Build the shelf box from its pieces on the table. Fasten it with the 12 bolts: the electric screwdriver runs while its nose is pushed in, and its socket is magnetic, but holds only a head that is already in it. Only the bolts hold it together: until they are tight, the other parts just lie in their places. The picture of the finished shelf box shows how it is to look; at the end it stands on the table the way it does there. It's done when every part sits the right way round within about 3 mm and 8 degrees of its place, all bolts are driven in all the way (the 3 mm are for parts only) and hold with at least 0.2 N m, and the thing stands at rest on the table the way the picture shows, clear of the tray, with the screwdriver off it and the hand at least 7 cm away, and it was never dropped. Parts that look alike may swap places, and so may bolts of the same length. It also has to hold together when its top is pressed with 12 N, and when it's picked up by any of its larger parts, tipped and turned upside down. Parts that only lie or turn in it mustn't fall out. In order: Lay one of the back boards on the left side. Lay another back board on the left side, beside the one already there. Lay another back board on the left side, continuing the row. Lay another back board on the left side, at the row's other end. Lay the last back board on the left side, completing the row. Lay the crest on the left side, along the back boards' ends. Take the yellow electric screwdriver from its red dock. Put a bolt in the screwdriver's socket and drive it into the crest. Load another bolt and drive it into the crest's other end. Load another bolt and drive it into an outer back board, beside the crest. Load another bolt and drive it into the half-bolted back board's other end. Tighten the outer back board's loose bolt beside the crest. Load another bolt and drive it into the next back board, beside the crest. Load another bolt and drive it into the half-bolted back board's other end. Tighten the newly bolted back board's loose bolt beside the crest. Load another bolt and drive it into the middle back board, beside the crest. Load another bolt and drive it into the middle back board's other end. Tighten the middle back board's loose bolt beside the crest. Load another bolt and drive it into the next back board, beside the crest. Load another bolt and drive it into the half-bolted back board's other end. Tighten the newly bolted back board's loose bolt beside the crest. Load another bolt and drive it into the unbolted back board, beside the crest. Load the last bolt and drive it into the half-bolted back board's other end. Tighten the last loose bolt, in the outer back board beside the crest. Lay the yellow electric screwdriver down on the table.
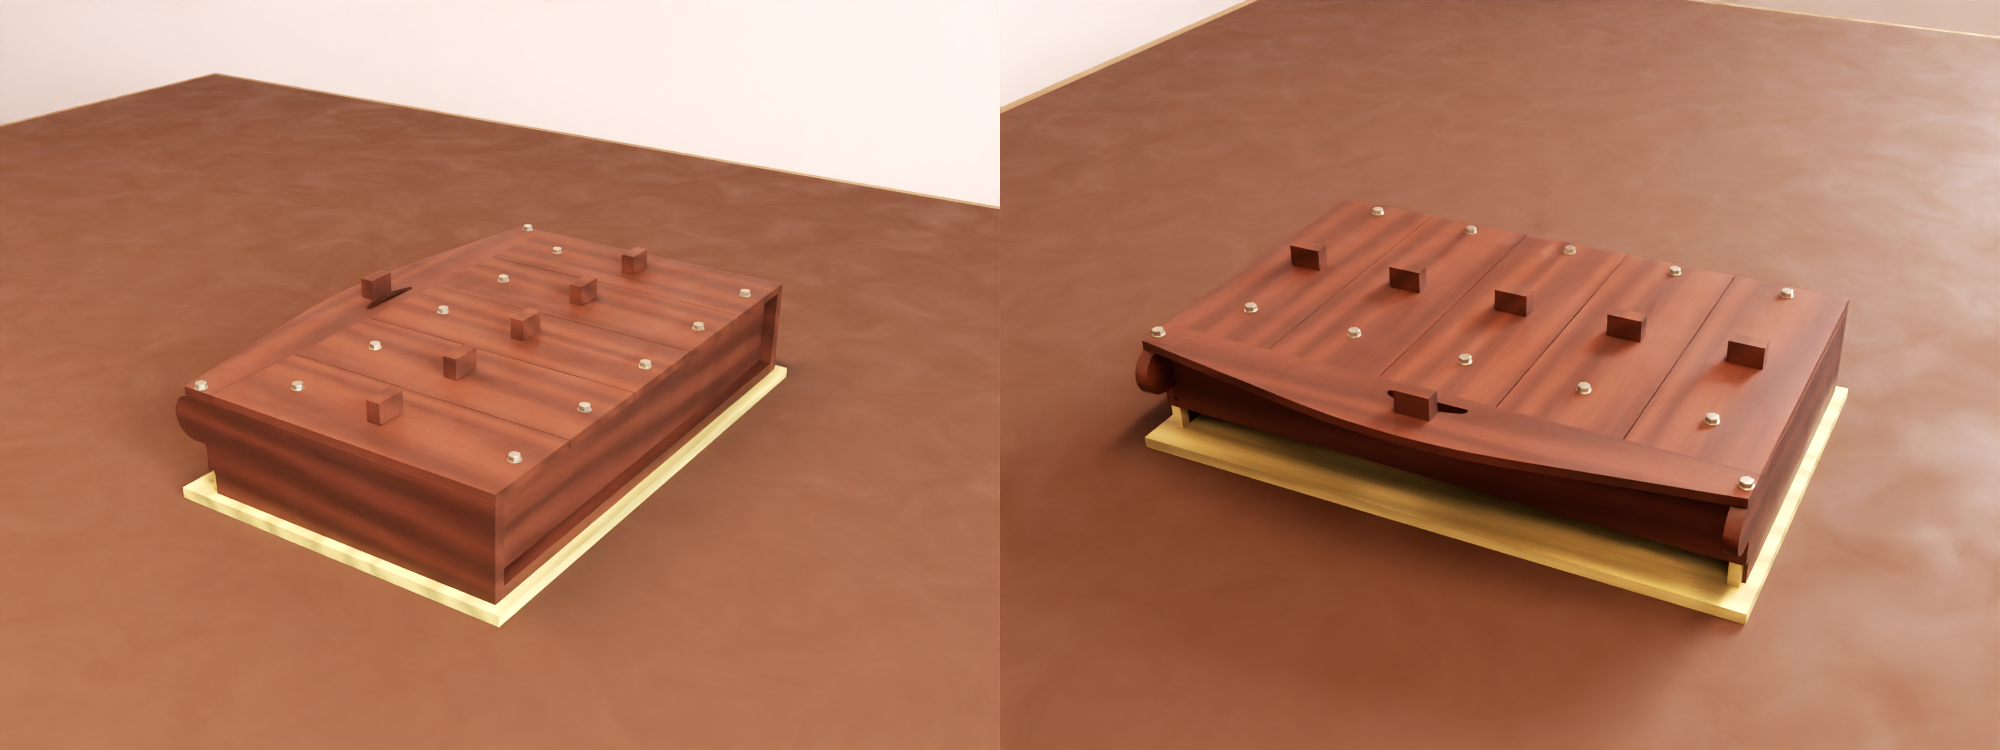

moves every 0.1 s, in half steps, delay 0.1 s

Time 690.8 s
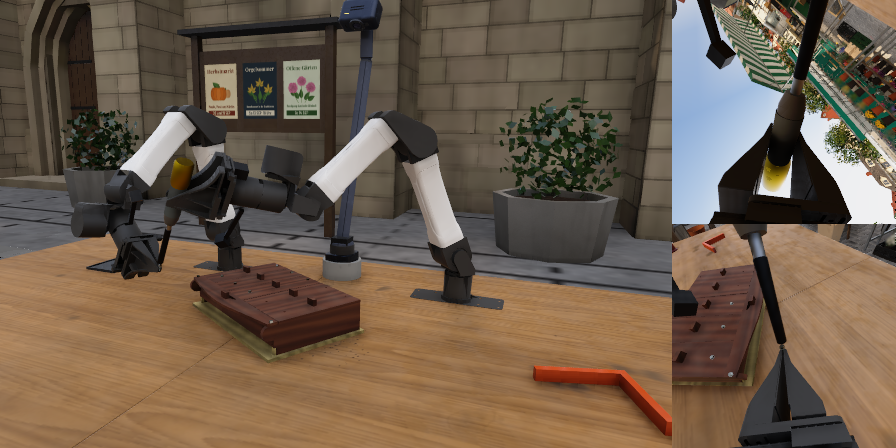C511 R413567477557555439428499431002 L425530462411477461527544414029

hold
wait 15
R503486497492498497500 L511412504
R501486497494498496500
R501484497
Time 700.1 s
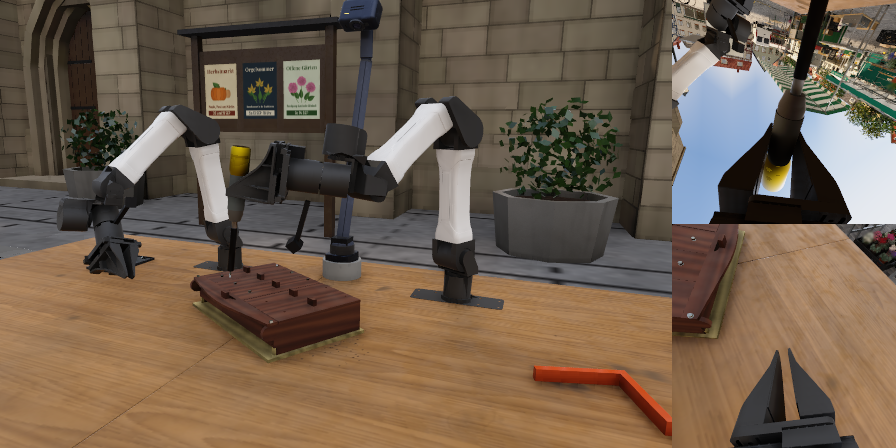C511 R393573485534569436432471433012 L456526457401488501498506400029

R397546593529490555500 L569514518476526495500
R398544606532488554500 L538530507487518495500
R399542619535488550500 L518532501493510494500
R403540628539486549500 L507524497497506497500
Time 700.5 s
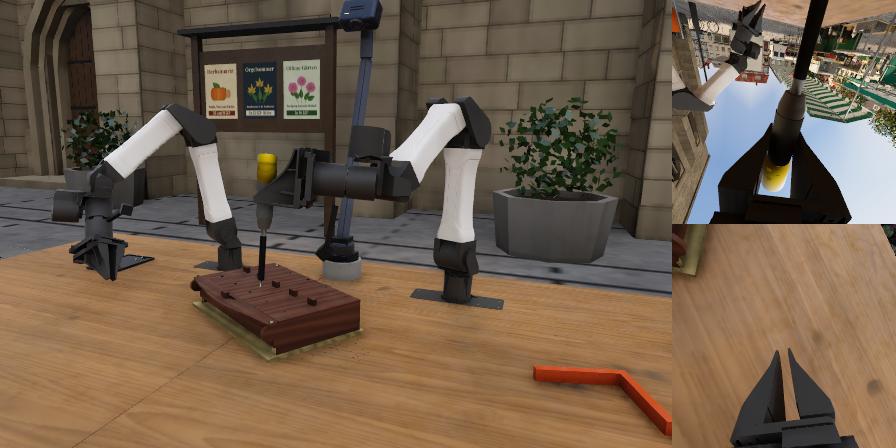C511 R378578497515581443440462430012 L466531458401494513487499401029

R410536638543484542500 L501514493496502500500
R419532645546482539500 L500508491
R426526650548482534500 L502502490
R438522656550482528500
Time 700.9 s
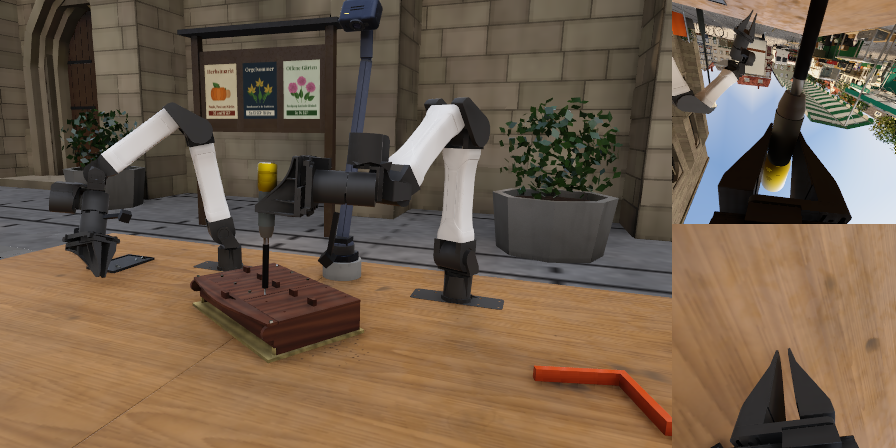C511 R364582514498590457450462423012 L466534459401496515485501401029

R445518659550482524500
R455512662552480519500
R464506667552478514500
R472500665552478510500
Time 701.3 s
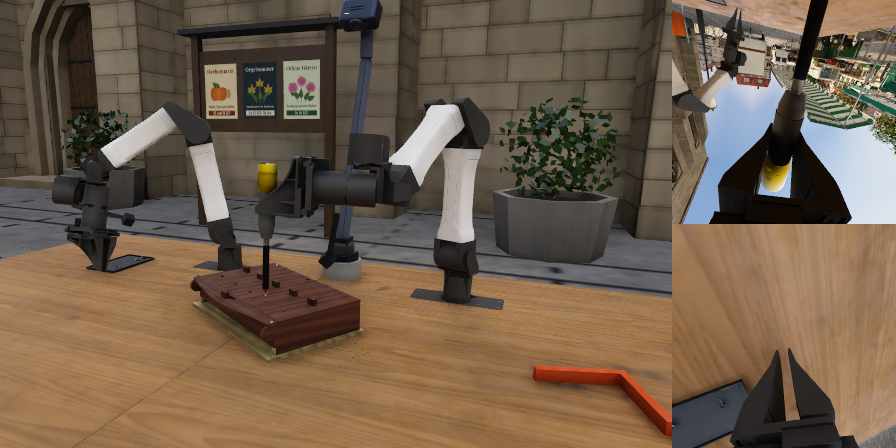C511 R356584534488596475457472414012 L466534458401496515485501401029

R481498661547482503500
R491500644543484499500
R499508616534488492500
R504518583523490488500
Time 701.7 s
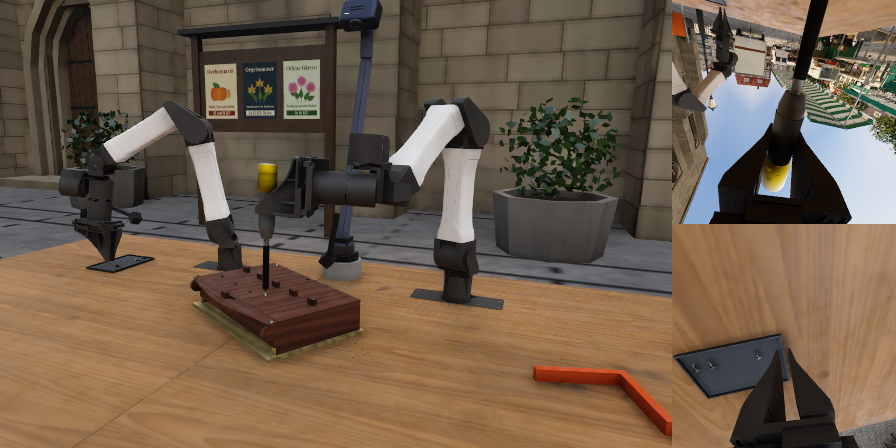C511 R352583555484599494461488409012 L466534458401496515485501401029

R508526553515494485500
R509528531508496483500
R505522517505496487500
R503516512
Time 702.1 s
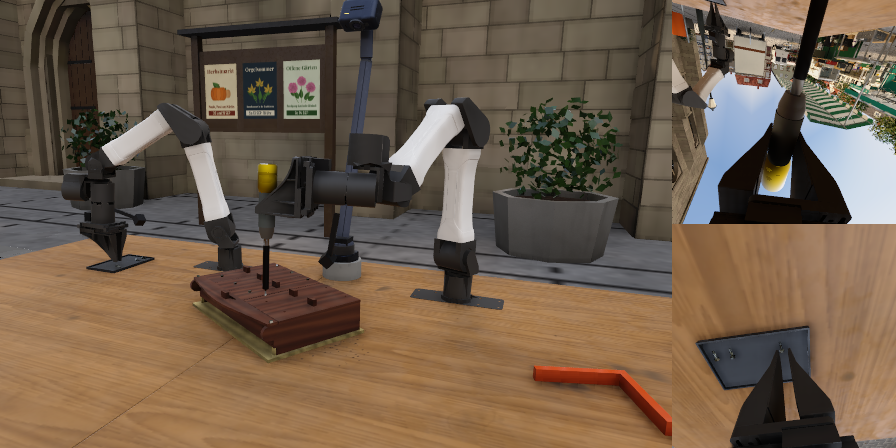C511 R353586562490600500463496407012 L466534458401497515485501401029

R498508510
R498504510503498497500
R495502509
hold
hold
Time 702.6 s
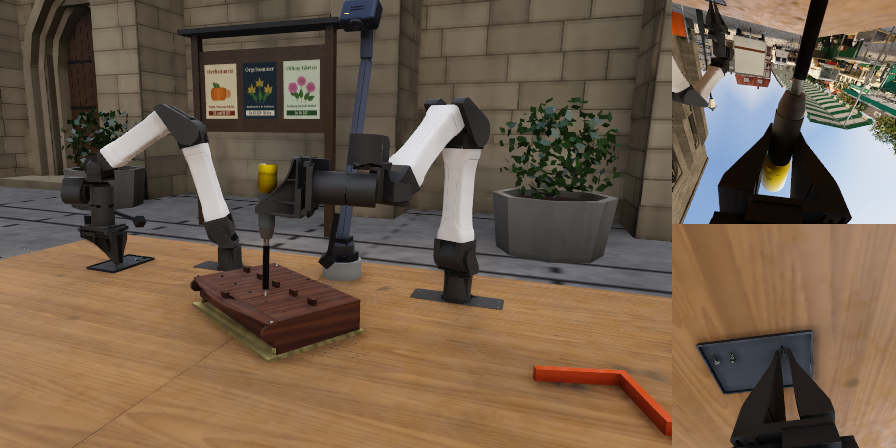C511 R353588563492600500463497407012 L466534458401497515485501401029

hold
hold
hold
hold
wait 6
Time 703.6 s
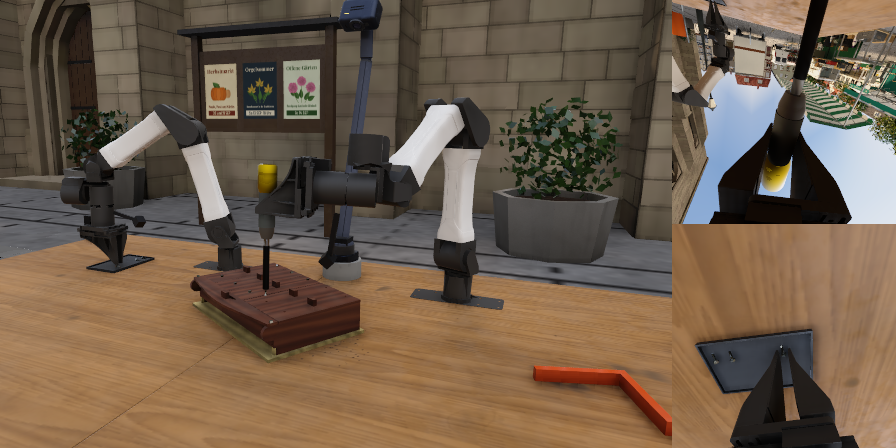C511 R353588563492600500463498407012 L466534458401497515485501401029

hold
R501504508502500495500 L502484495492500506500
R507510506500500491500 L498466496488500512500
R514514503500502489500 L497450499487500515500
R514518503499502487500 L497446499485500515500
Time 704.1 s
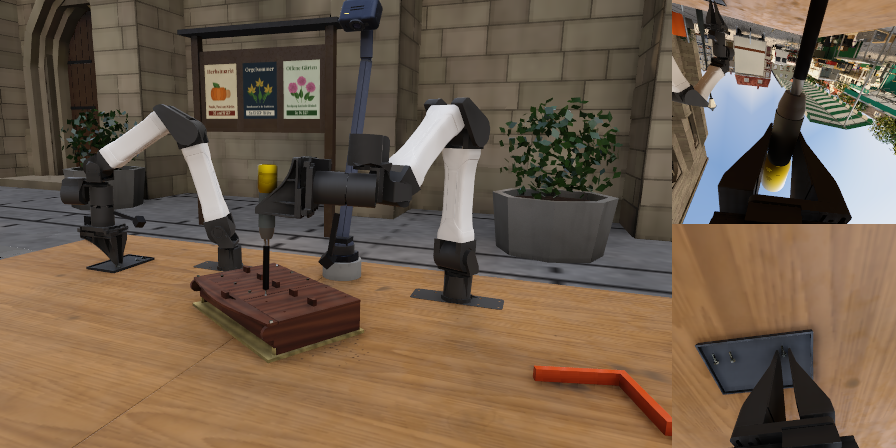C511 R353588563493600500463498407012 L466534458401497515485501401029

R512516503
R511516504500502489500
R511516504
R511516504
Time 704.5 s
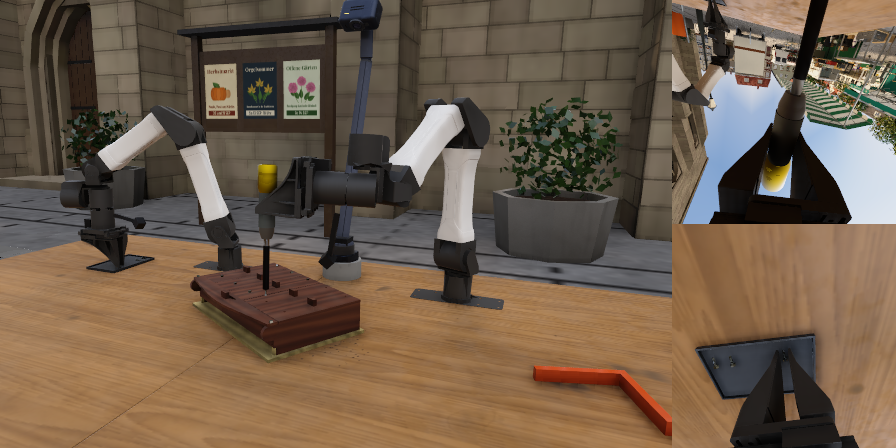C511 R354590563496600500463499407012 L466534459401496515485501401029

R510514502499502492500
R510512502499502492500
hold
hold
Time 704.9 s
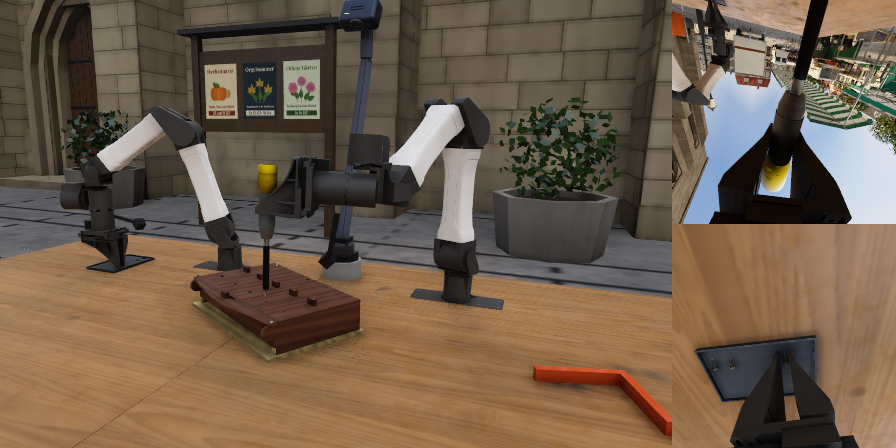C511 R355590563497600500463499407012 L466534459401496515485501401029

hold
hold
hold
hold
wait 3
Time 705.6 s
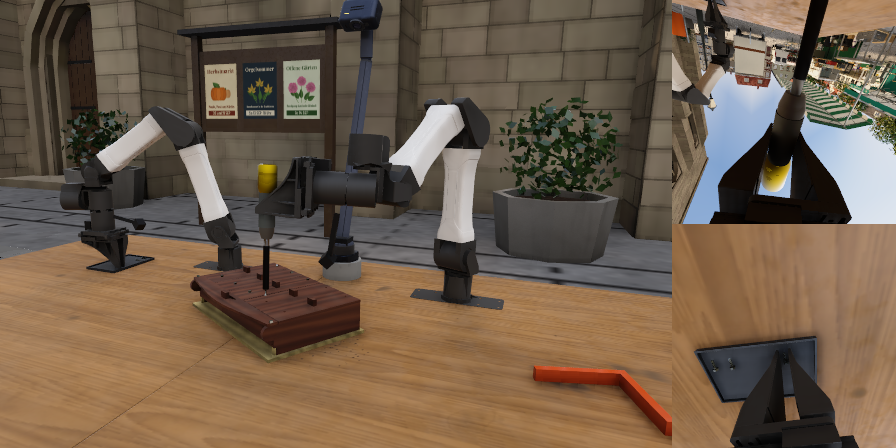C511 R355590563497600500463499407012 L466534459401496515485501401029

hold
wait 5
R508508503499502494497
hold
R507508501499502494497
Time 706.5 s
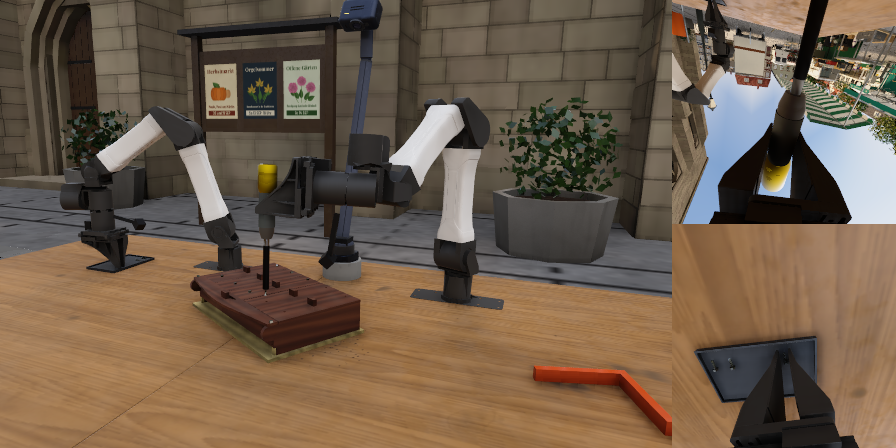C511 R355590563497600500463499407008 L466534459401496515485501401029

hold
hold
hold
R505502502498502496497
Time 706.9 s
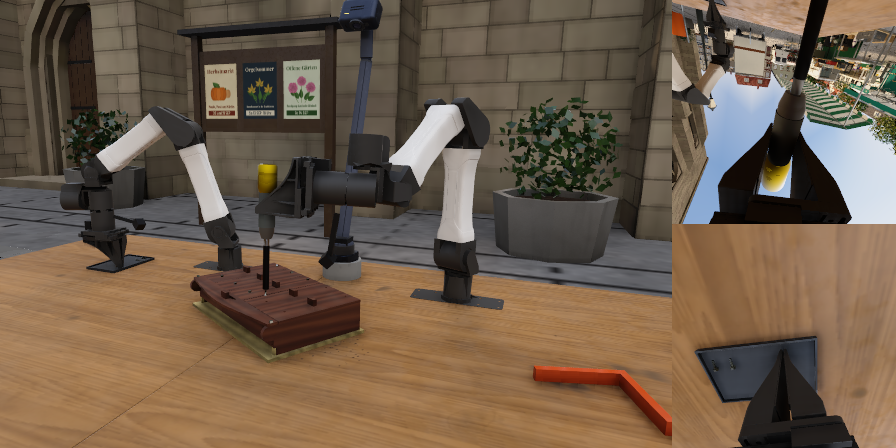C511 R355590563497600500463499407002 L466534459401496515485501401029

R500490500498504501500
R496478500499512507500
R493474499500526509507
R490472498499546512500
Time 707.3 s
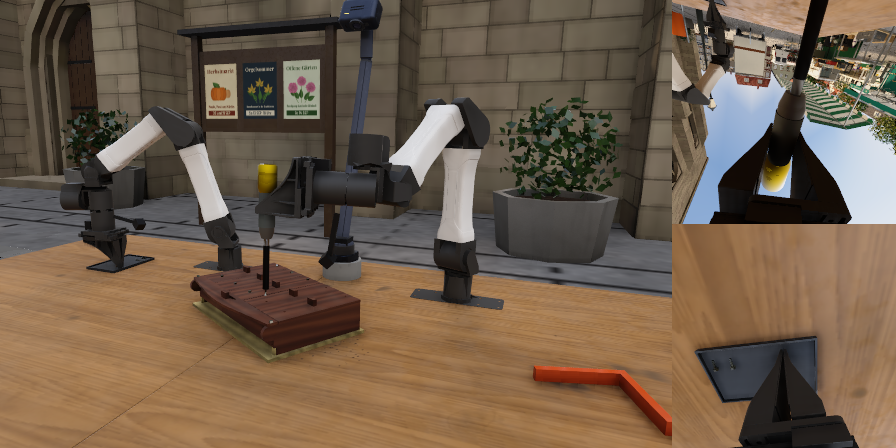C511 R355590563497600500463499407001 L466534459401496515485501401029

R484472498497572512500
R480474500495596513500
R480484504493614510500
R480490509492620508500
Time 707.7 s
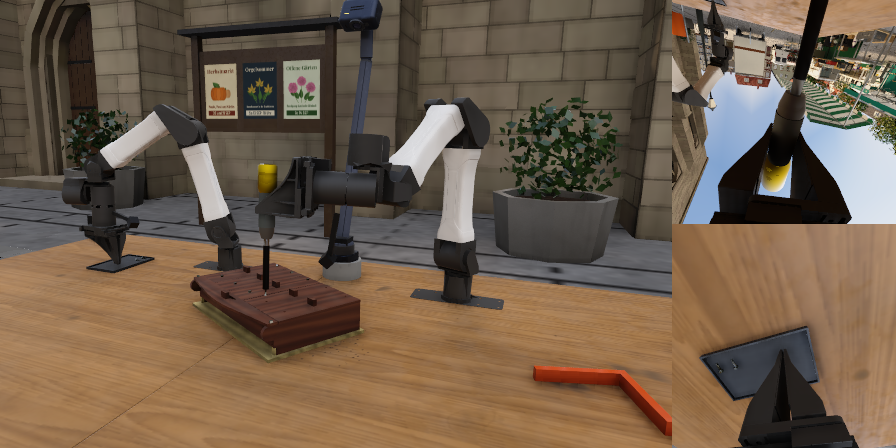C511 R353587562493600500444496417002 L466534459401496515485501401029

R480494513492612506500
R482500514495596504500
R490512513497570499500
R497522508498546496500
